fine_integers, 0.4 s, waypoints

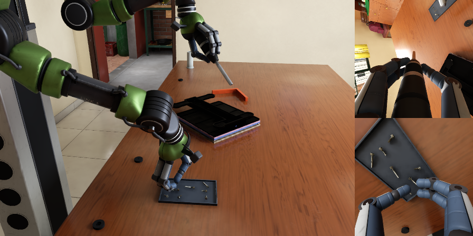R 349 -152 21, -5 -6 -100, -62 -78 8, 10, tips 0 -14 129, 12 13 130, -12 13 131. L 461 116 304, 50 -56 -66, -48 46 -75, 20, tips 0 20 144, 12 -16 146, -12 -17 145. Base. Camera 378 -781 511, -2 90 -42, 100 2 -2
34915,-15248,2124,28934,-10150,-359,972,0,-1406,12933,1151,1298,13050,-1152,1255,13081,46121,11562,30401,-10049,24392,-11191,1973,0,2038,14418,1151,-1589,14568,-1152,-1703,14546,0,0,0

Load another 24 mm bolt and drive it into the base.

34909,-15246,2185,28935,-10153,-355,982,0,-1339,12925,1151,1240,13044,-1152,1266,13074,46039,11001,30708,-9061,24911,-11212,500,0,-974,12913,1151,534,13667,-1151,886,13256,10,-51,4
